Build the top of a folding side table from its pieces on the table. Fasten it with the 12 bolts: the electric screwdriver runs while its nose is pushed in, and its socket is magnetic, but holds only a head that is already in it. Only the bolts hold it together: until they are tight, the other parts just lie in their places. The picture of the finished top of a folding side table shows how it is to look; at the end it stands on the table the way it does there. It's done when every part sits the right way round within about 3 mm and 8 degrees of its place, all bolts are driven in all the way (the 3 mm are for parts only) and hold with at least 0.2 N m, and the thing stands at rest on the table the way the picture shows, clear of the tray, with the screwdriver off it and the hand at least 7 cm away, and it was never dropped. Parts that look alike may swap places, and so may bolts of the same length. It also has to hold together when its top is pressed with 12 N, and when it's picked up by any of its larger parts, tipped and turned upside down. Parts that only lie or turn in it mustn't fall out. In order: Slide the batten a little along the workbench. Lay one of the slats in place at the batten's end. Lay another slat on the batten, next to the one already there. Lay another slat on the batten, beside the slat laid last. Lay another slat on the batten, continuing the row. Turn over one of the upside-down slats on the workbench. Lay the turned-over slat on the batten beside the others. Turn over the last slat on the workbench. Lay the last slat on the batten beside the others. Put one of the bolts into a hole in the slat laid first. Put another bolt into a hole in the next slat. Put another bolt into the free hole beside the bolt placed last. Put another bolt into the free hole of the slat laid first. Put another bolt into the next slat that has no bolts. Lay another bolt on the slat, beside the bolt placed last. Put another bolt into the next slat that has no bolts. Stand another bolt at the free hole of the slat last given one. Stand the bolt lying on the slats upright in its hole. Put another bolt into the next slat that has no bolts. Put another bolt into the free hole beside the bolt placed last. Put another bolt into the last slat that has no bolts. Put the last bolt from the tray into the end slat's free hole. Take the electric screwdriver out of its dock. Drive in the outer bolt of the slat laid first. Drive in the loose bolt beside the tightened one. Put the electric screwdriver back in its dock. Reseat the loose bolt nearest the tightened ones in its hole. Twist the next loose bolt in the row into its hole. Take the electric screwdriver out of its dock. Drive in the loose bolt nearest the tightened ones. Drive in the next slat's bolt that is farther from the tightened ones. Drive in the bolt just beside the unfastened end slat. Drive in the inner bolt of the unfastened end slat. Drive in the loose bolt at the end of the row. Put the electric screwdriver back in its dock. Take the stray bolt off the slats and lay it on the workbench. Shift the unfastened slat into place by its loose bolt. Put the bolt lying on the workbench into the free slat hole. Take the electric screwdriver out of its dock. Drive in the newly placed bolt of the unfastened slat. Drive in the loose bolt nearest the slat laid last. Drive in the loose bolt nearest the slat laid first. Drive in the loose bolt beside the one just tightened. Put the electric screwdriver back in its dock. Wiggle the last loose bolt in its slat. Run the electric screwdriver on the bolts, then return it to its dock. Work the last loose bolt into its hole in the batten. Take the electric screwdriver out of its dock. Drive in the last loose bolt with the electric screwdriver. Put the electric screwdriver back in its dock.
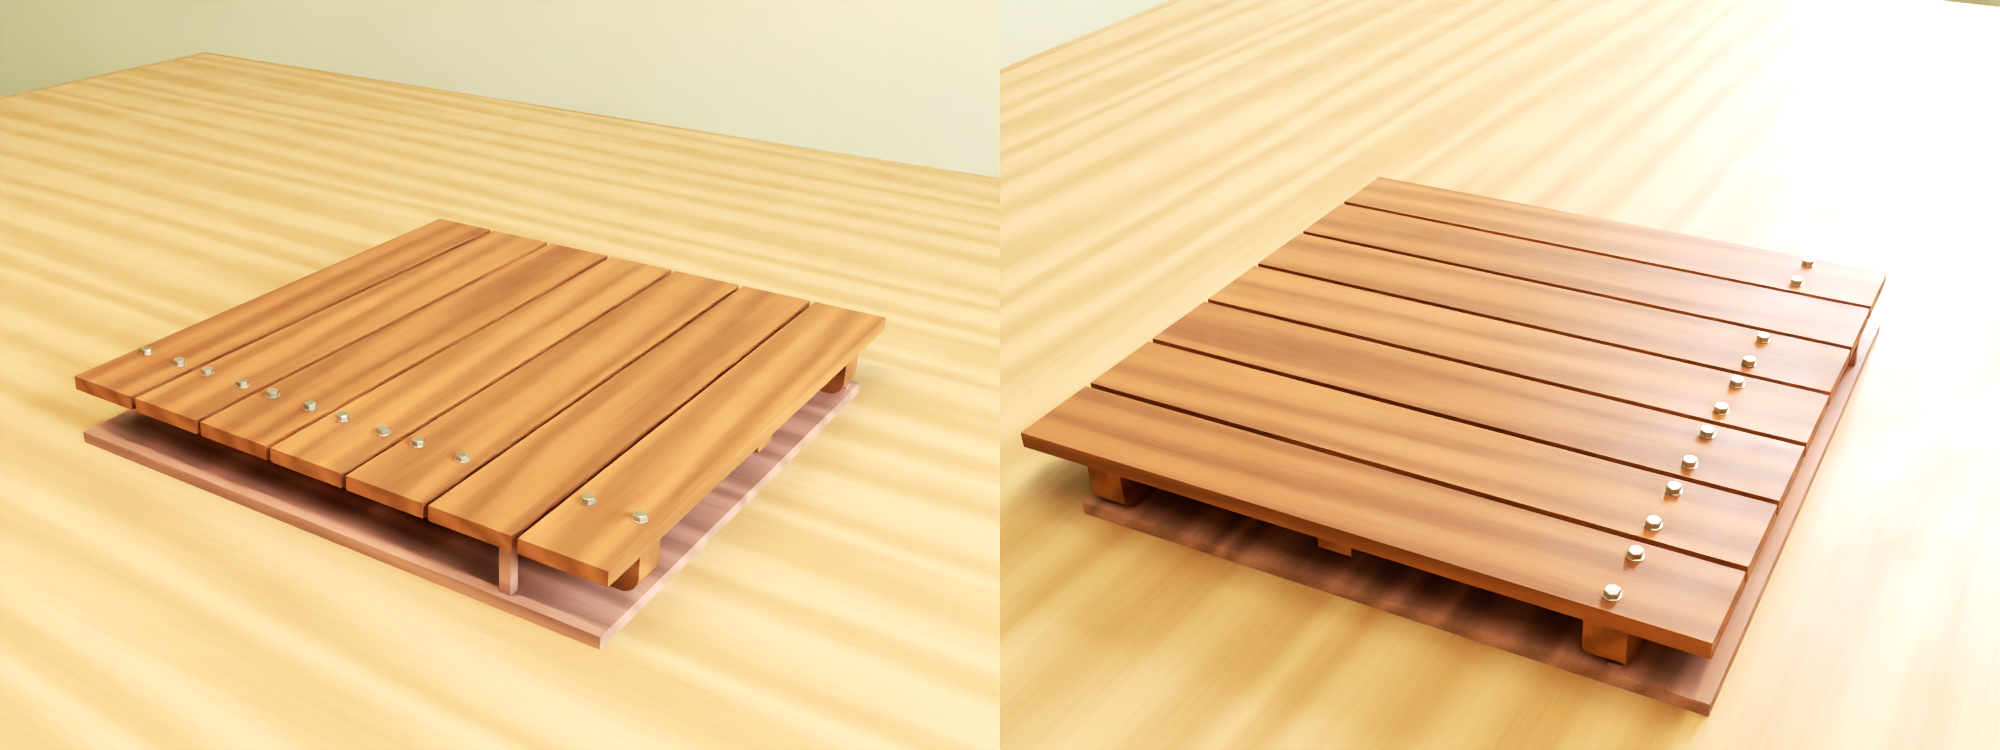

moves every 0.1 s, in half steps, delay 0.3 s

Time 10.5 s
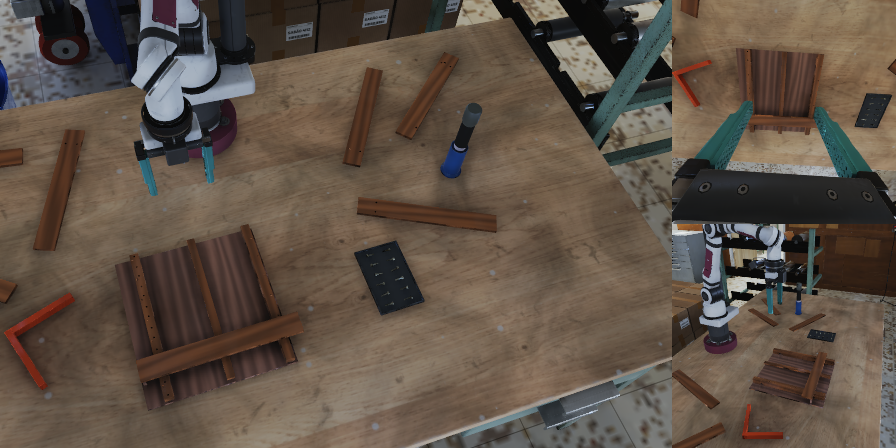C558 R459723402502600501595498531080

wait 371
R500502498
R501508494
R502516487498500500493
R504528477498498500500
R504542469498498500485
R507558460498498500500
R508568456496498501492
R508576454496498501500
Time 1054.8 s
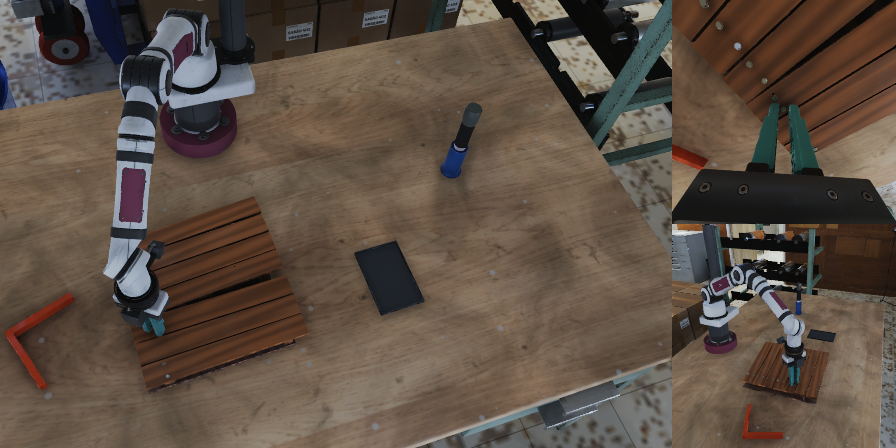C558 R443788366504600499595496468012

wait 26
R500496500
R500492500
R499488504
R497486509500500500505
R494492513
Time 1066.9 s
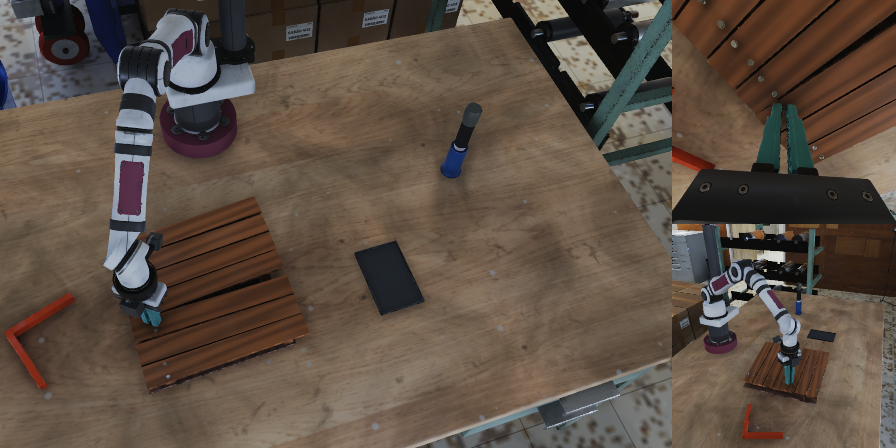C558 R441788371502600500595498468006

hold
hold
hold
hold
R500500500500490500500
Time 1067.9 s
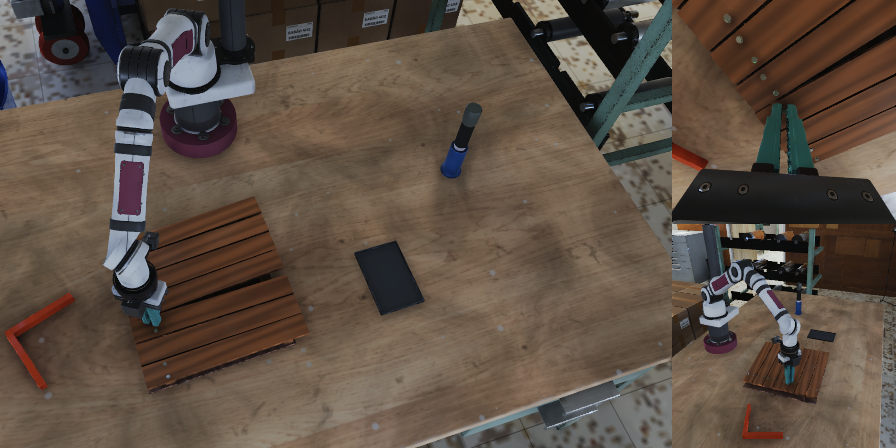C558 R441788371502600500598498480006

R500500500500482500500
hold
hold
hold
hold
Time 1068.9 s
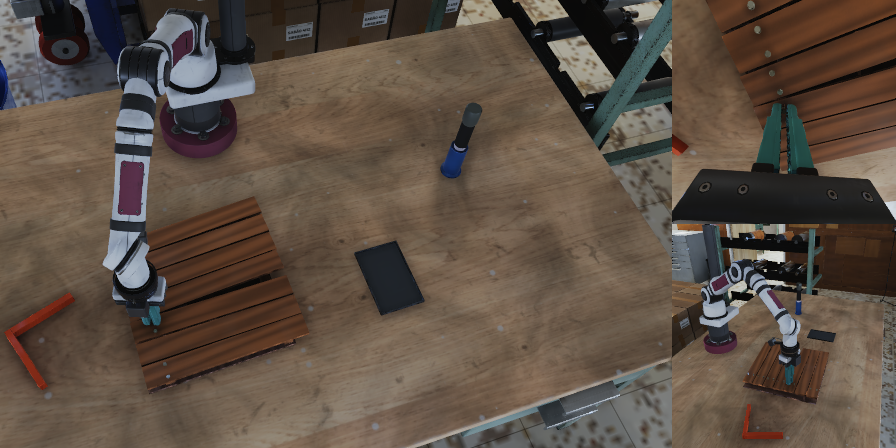C558 R442788371502600501600498499006

hold
R500500500500494500500
R500500500498482500500
R500500500498474500500
R500500500500472500500
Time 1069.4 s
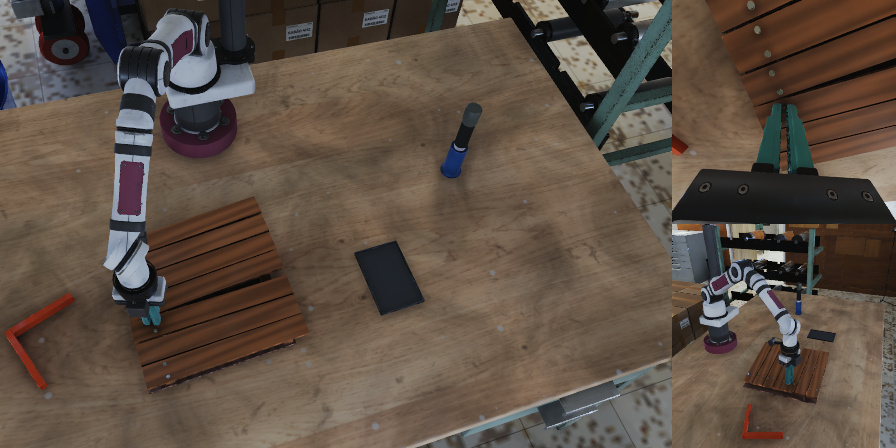C558 R442788371503600501600497502007

R500500500500472500500
R500500500500472500500
R500500498500480500500
hold
hold
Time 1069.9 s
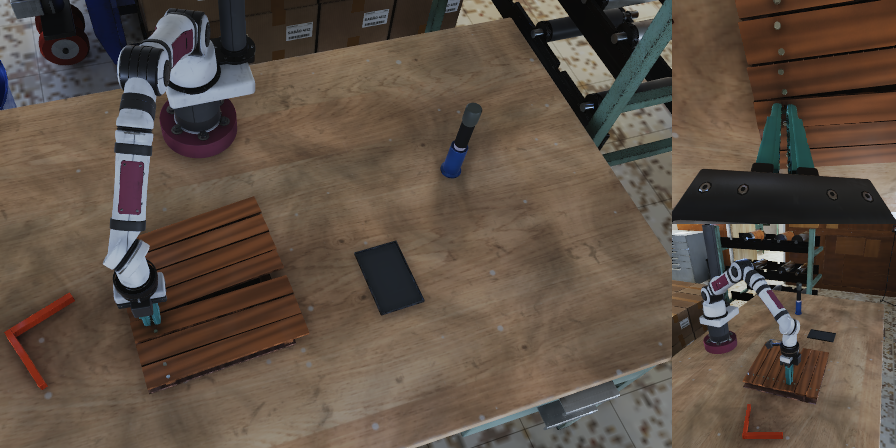C558 R442789371502600501597498526006

hold
hold
hold
hold
hold
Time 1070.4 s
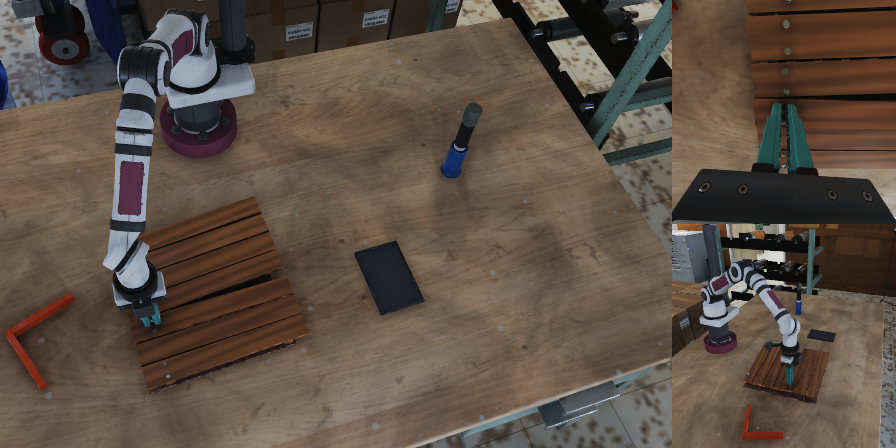C558 R442789370502600501596498529006

hold
hold
hold
hold
hold
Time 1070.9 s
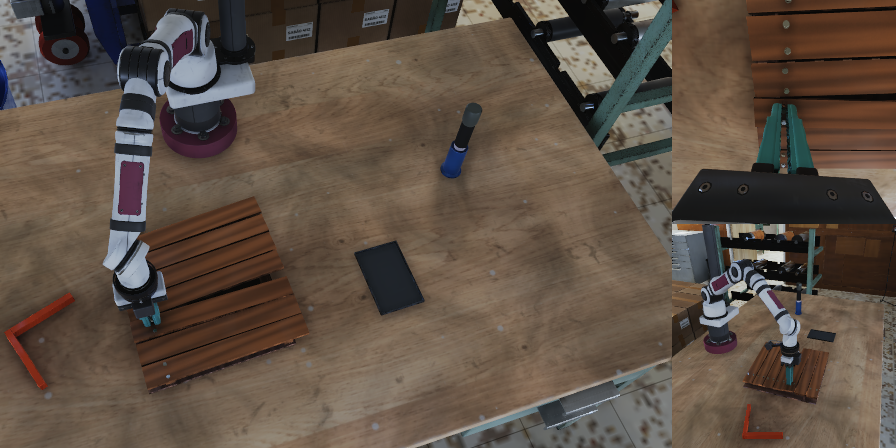C558 R442789370502600501596498529006

hold
hold
hold
hold
hold
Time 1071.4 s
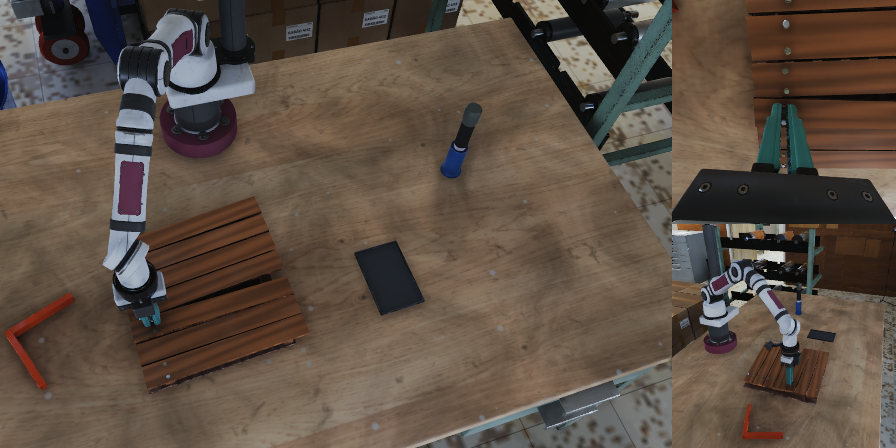C558 R442789370502600501596498529006

hold
hold
hold
hold
hold
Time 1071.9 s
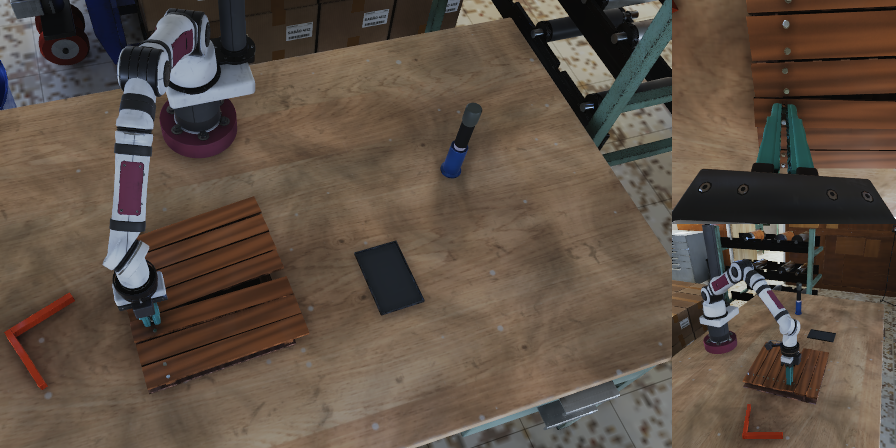C558 R442789370502600501596498529006

hold
hold
hold
hold
hold
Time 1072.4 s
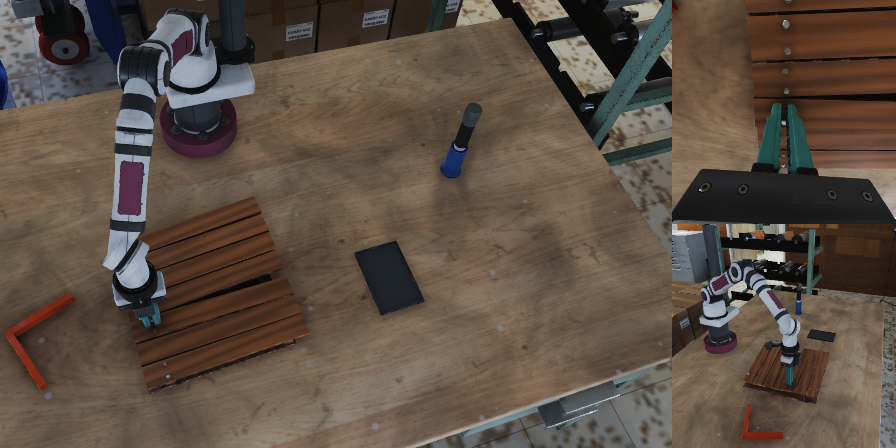C558 R442789370502600501596498529006

hold
hold
hold
hold
hold
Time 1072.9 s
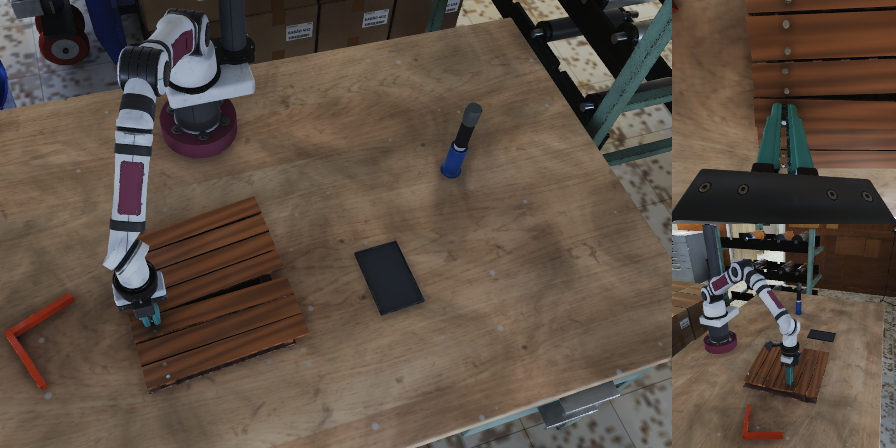C558 R442789370502600501596498529006

hold
hold
hold
hold
hold
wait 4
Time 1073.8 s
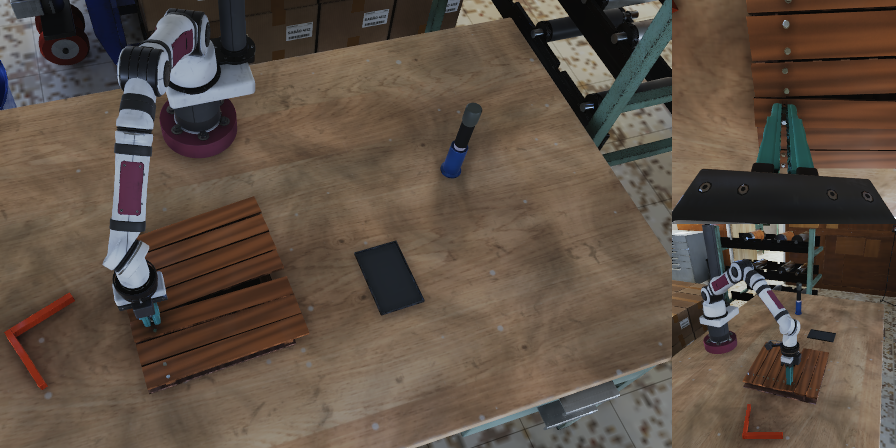C558 R442789370502600501596498529006

hold
hold
hold
hold
hold
hold
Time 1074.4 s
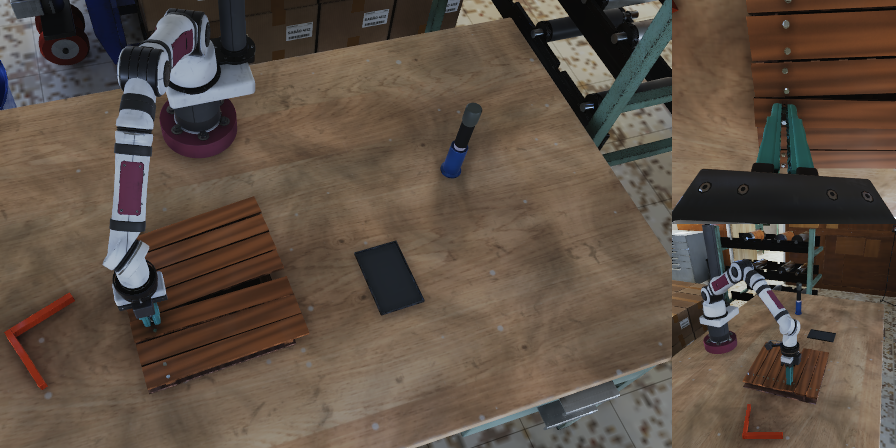C558 R442789370502600501596498529006

hold
hold
hold
hold
hold
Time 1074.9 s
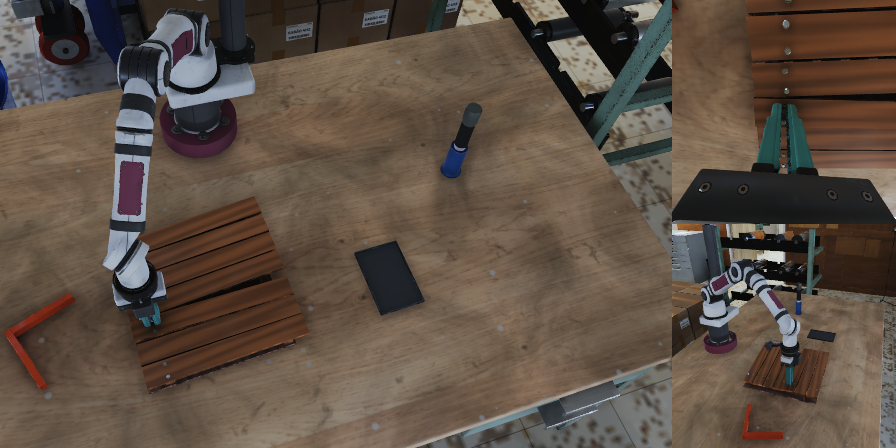C558 R442789370502600501596498529006

hold
hold
hold
hold
hold
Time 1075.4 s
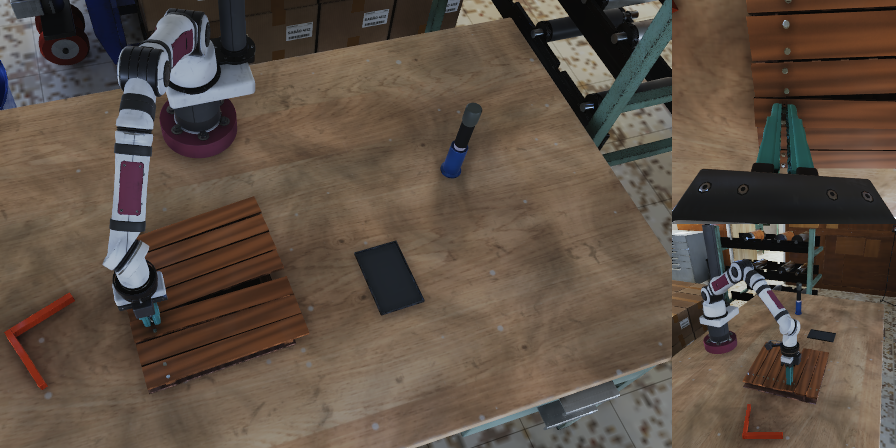C558 R442789370502600501596498529006

hold
hold
hold
hold
hold
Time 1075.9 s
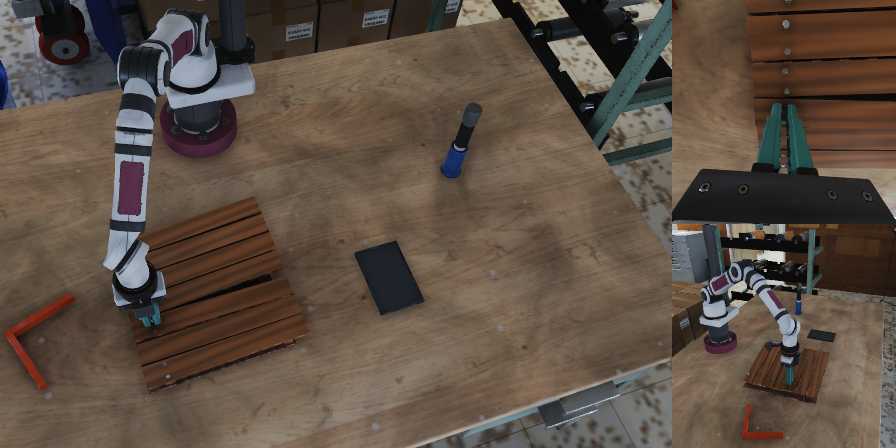C558 R442789370502600501596498529006

hold
hold
hold
hold
hold
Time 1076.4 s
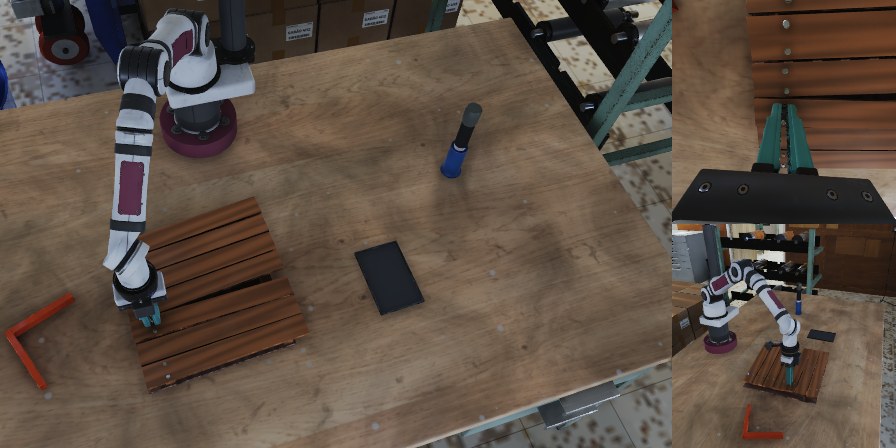C558 R442789370502600501596498529006

hold
hold
hold
hold
hold
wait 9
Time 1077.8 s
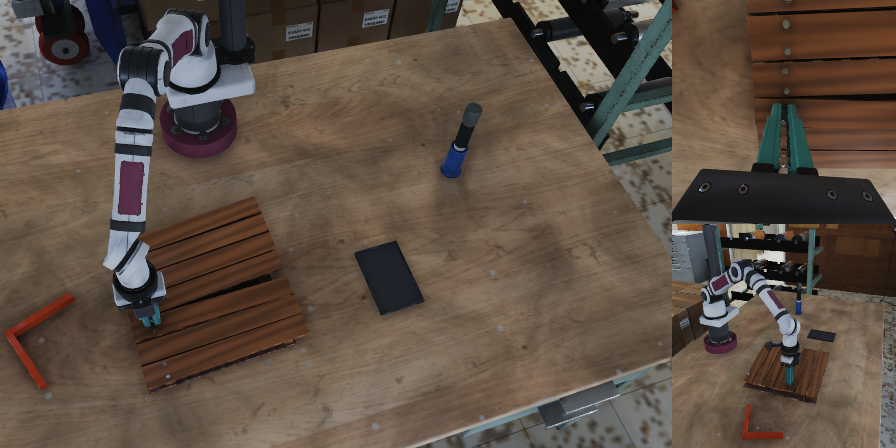C558 R442789370502600501596498529006

hold
hold
hold
hold
hold
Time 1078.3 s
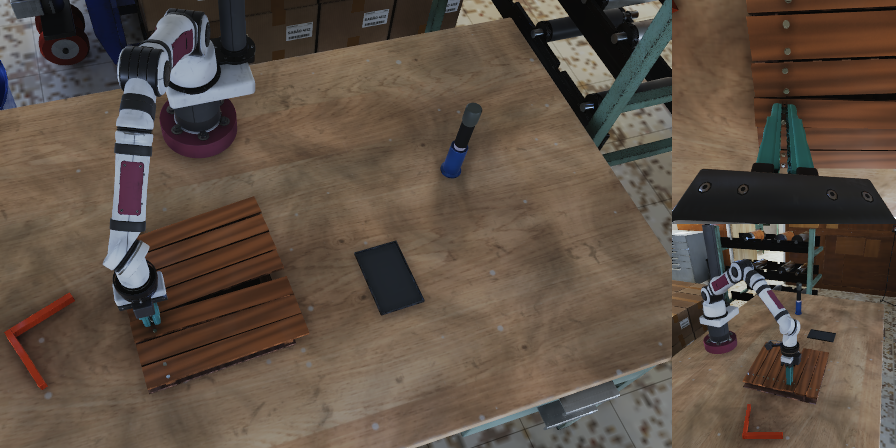C558 R442789370502600501596498529006

hold
hold
hold
hold
hold
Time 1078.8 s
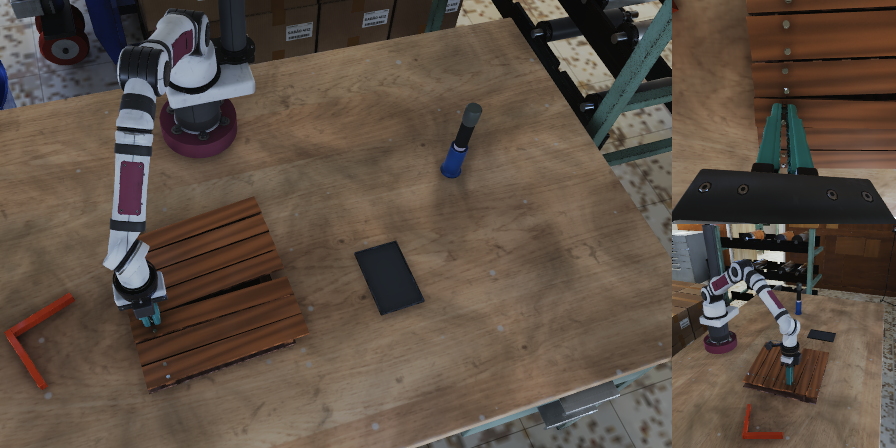C558 R442789370502600501596498529006

hold
hold
hold
hold
hold
hold
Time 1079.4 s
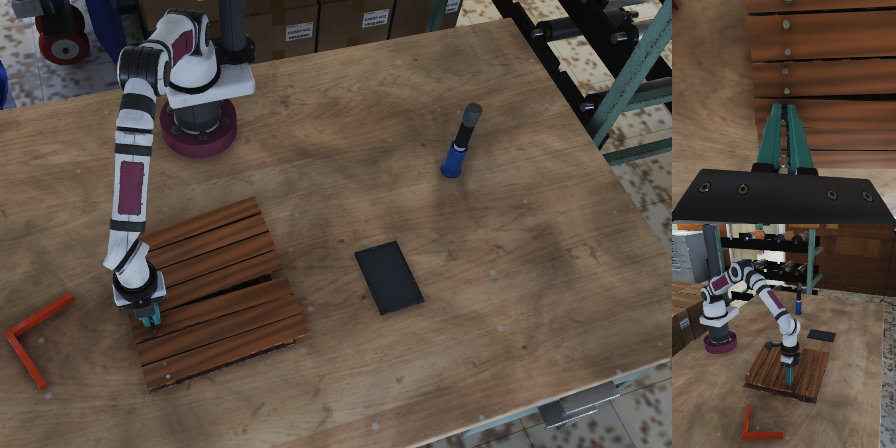C558 R442789370502600501596498529006

hold
hold
hold
hold
hold
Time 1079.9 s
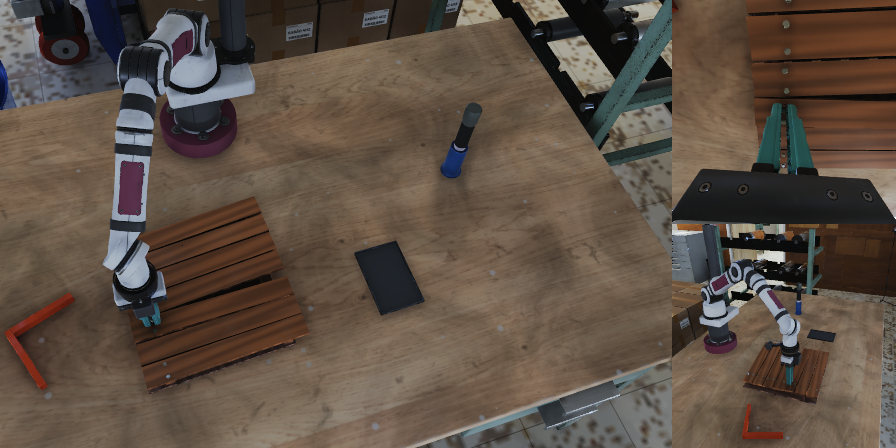C558 R442789370502600501596498529006

hold
hold
hold
hold
hold
hold
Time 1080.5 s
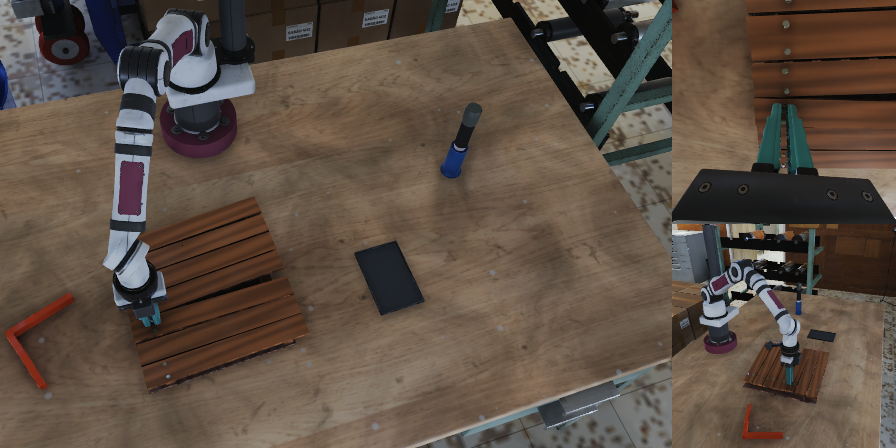C558 R442789370502600501596498529006

hold
R502502500
R502504500
R500504500
hold
R500502500
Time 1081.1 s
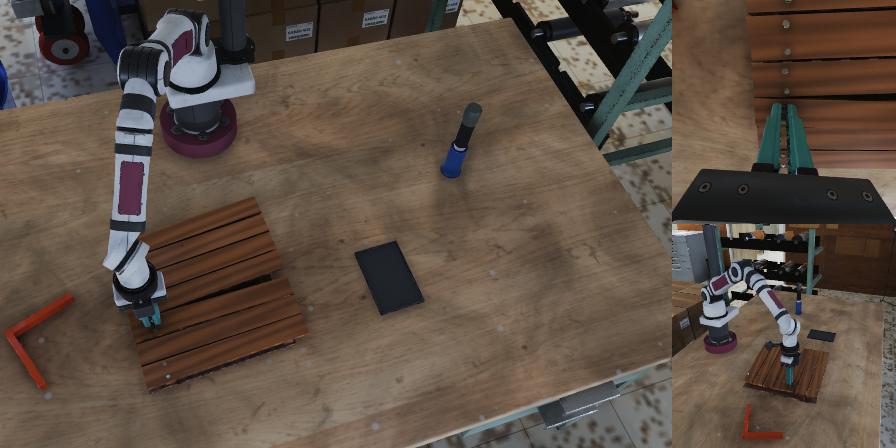C558 R442789370502600501596498529007

hold
hold
hold
hold
hold
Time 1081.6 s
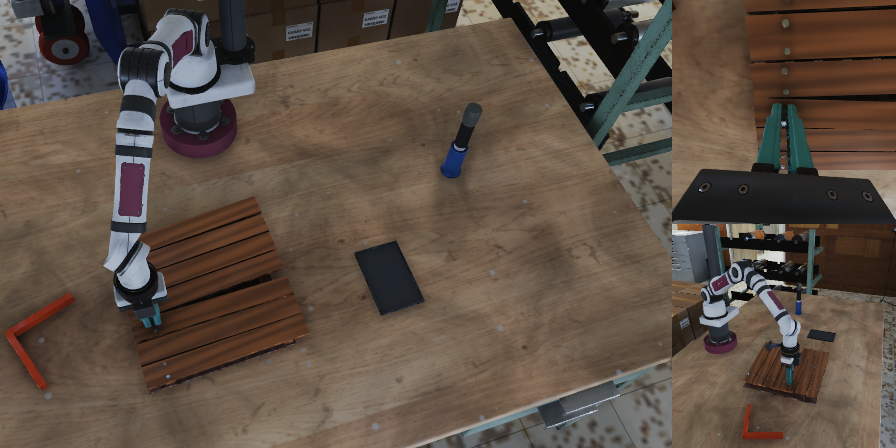C558 R442789370502600501596498529006

hold
hold
hold
hold
R500500500500502500500
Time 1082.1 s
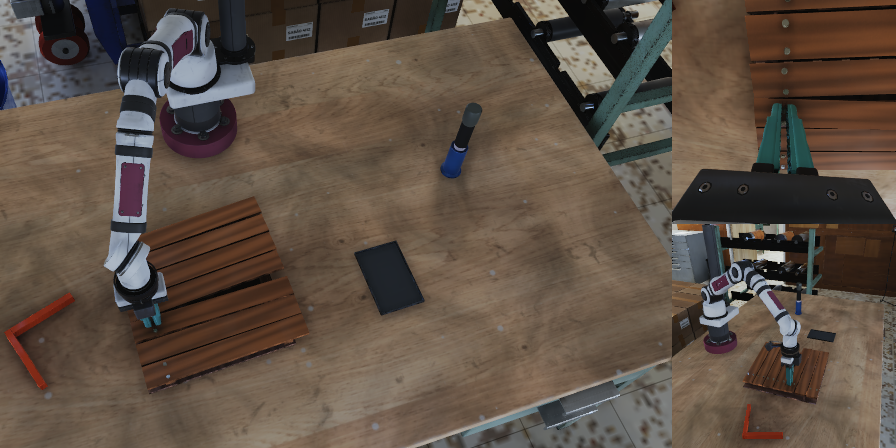C558 R442789370502600501596498529006

R500500500500512500500
R500500500500522500500
R500500500500528500500
R500500500500528500500
R500500500500528500500
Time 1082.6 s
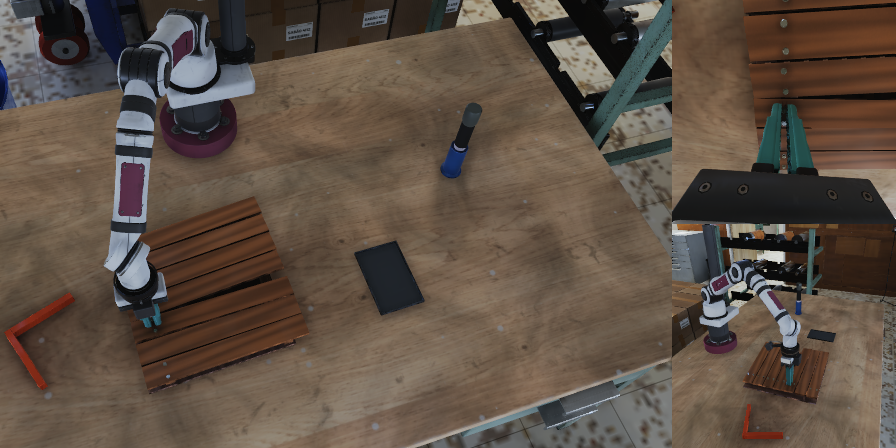C558 R442789370502600501597498523006

R500500500500528500500
R500500500500528500500
R500500500500526500500
hold
R502500502500504500500
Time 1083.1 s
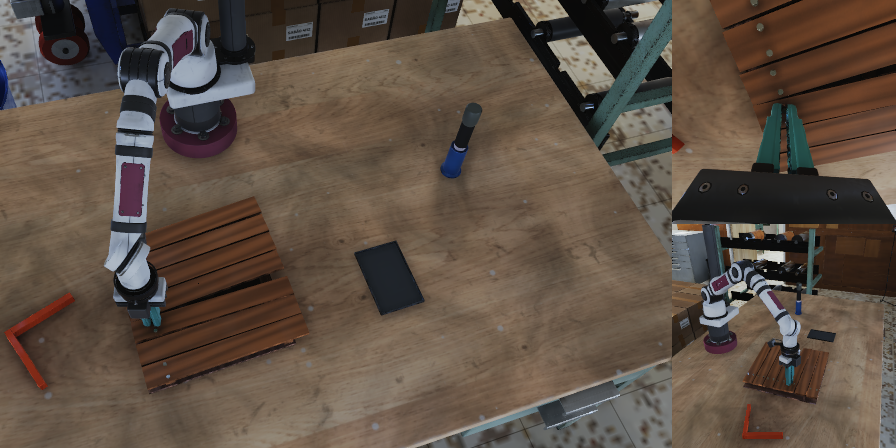C558 R442789370502600500600498497006

hold
hold
R500502500
hold
hold
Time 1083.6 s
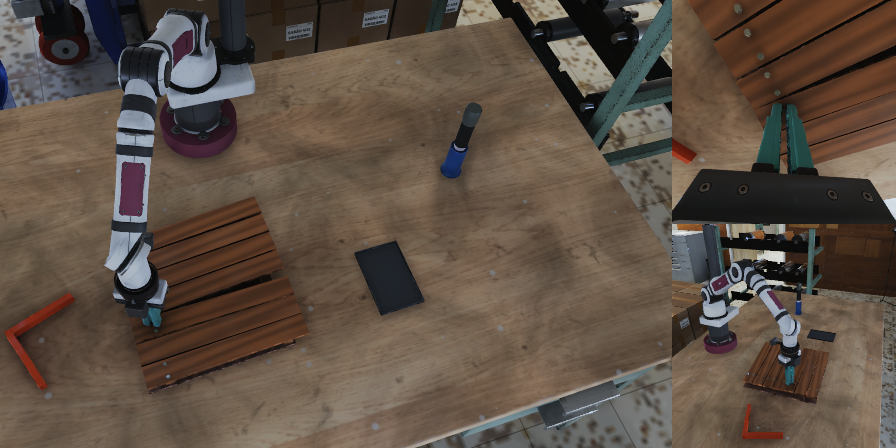C558 R442789370502600500599498488006

hold
hold
hold
hold
hold
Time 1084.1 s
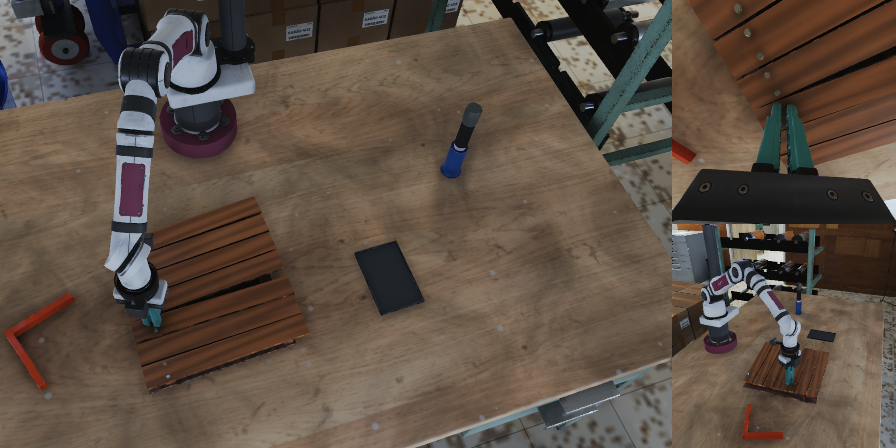C558 R442789370502600500599498488006

hold
hold
hold
hold
hold
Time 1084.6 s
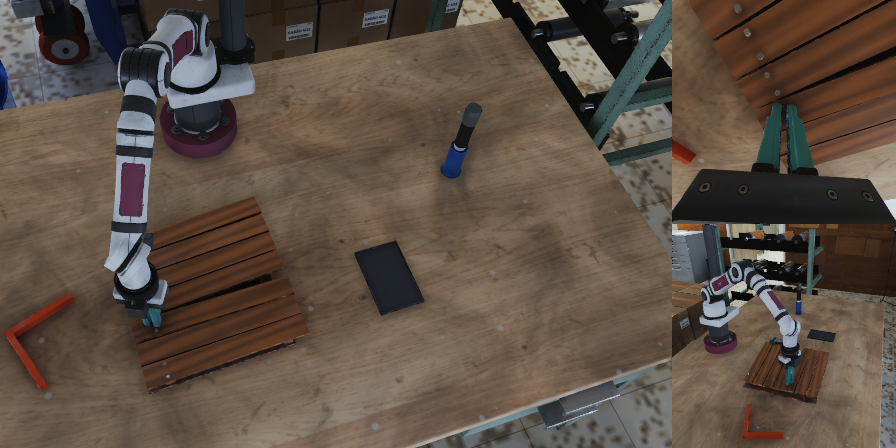C558 R442790370502600500599498488006

hold
hold
hold
hold
hold
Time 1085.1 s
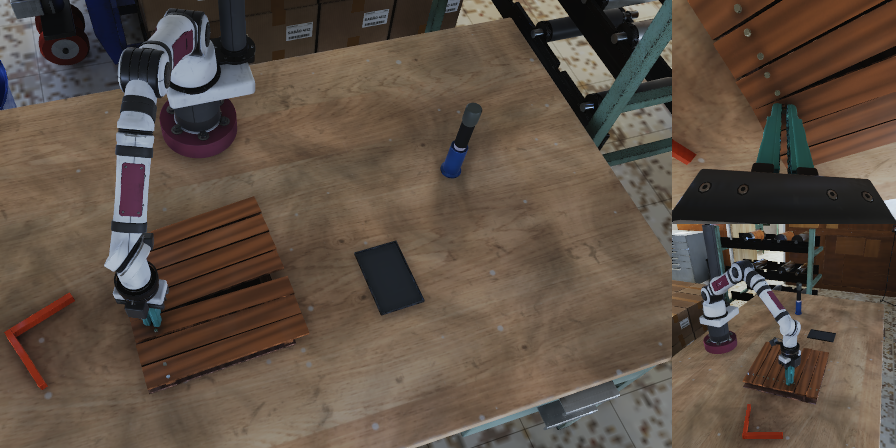C558 R442790370502600500599498488006

hold
hold
hold
hold
hold
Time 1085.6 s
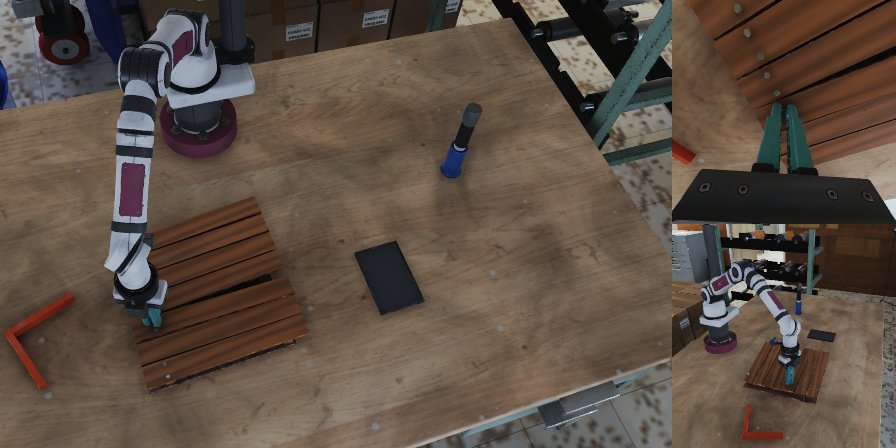C558 R442790370502600500599498488006

hold
hold
hold
hold
hold
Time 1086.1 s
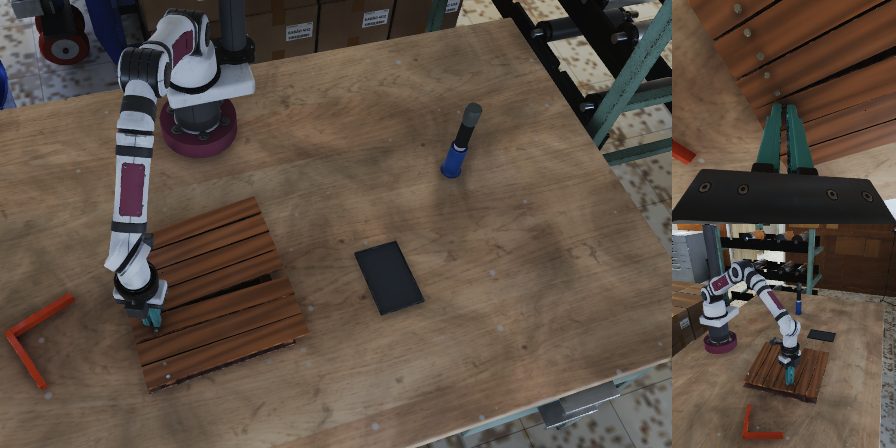C558 R442790370502600500599498488006

hold
hold
hold
hold
R500500500500490500500
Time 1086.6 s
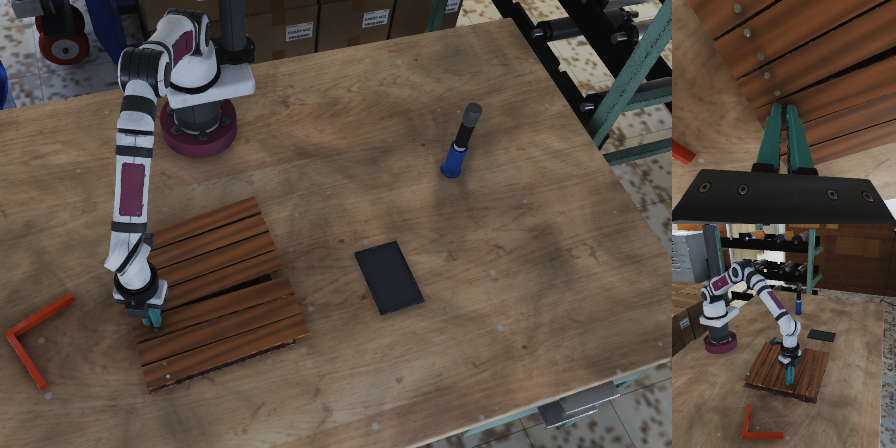C558 R442790370502600500599498488006

R500502500500476500500
R500502500500466500500
R500502500500464500500
R500502500500464500500
R500502500500462500500
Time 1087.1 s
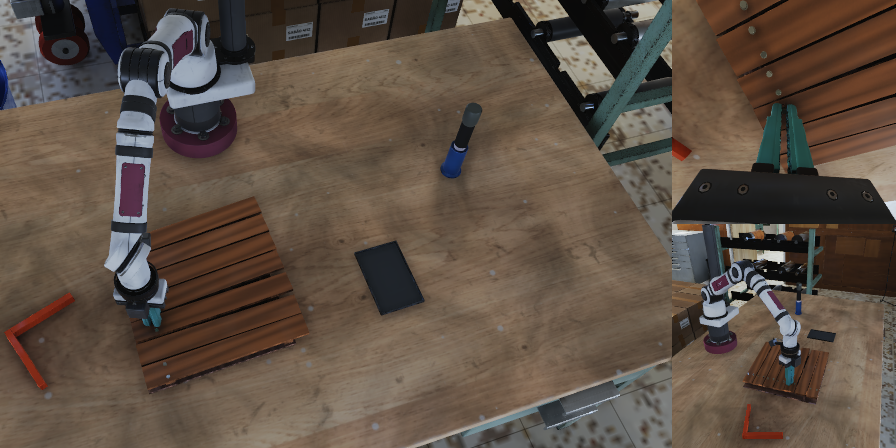C558 R442790370502600500600498500006

R500502500500462500500
R500502500500462500500
R500500500500464500500
R500500500500464500500
R500500500500464500500
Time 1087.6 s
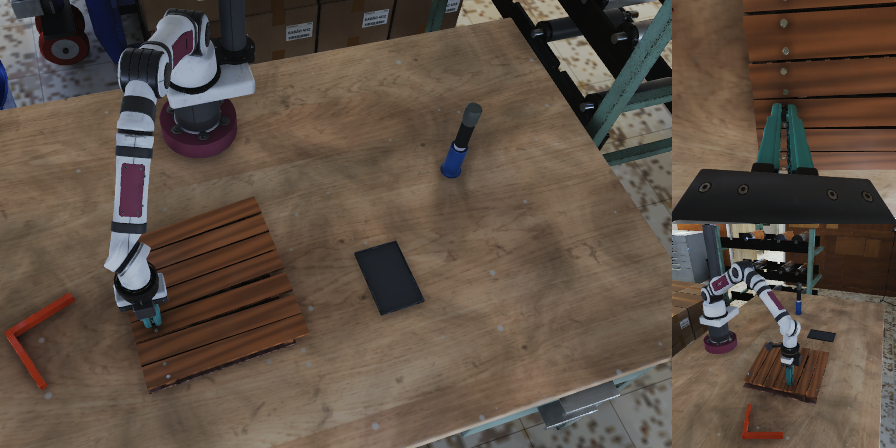C558 R442790370502600501594498534006

R500500500500462500500
R500500500500462500500
R500500500500464500500
R500500500500484500500
R500500500500514500500
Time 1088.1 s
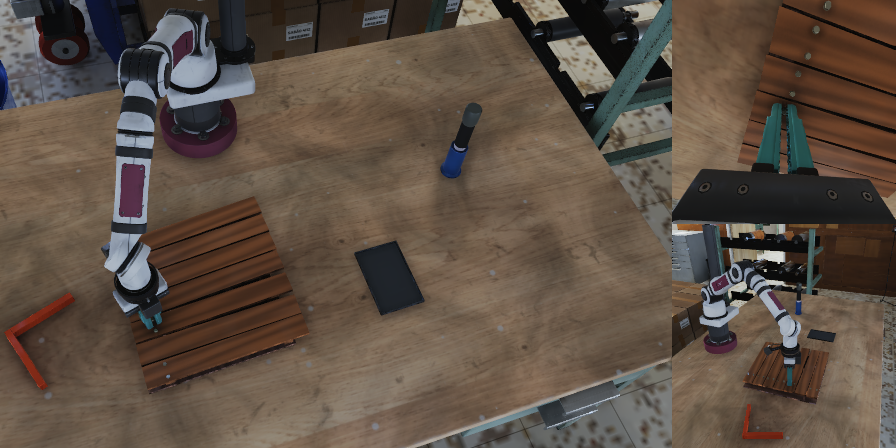C558 R442790370502600502576498565007

R500500500500532500500
R500500500500536500500
R500500500500538500500
R500500500500538500500
R500500500500536500500
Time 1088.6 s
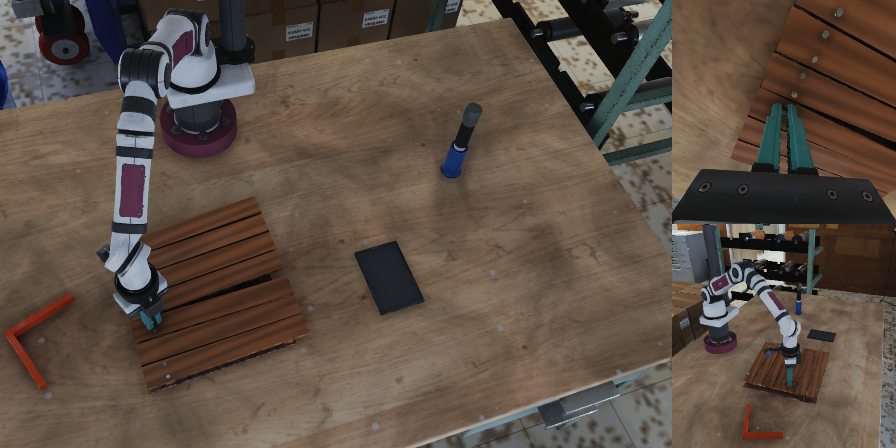C558 R442790370502600501578498562006

R500500500500536500500
R500500500500538500500
R500500500500538500500
R500500500500536500500
R500500500500536500500
